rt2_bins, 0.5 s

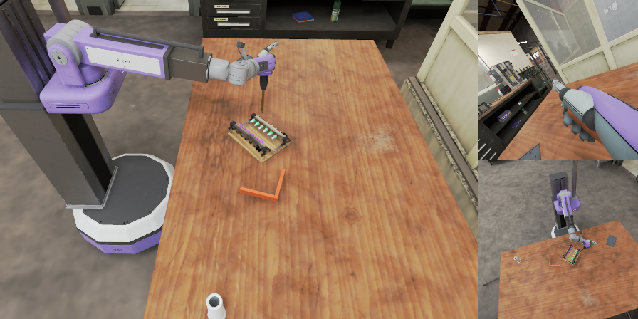R 727 114 986, -8 93 -35, 100 9 2, 0, tips 66 95 80, 22 34 71, 5 32 70, -11 32 70, -28 37 73. Base. Camera 653 -1021 1655, -1 66 -75, 100 2 0

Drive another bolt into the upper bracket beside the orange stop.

0 127 36 150 159 126 122 255 128 128 128 128 128 128 128 128 128 128 127 127 128 128 128 128 128 128
